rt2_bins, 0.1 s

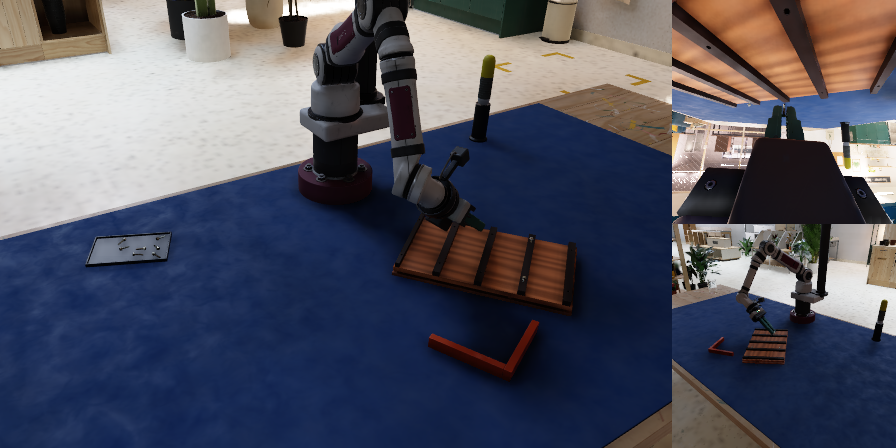R 369 82 71, -13 77 -63, -99 -14 2, 6. Camera 1036 -634 653, -72 45 -53, 52 85 1

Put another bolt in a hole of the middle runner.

0 128 137 124 132 129 130 255
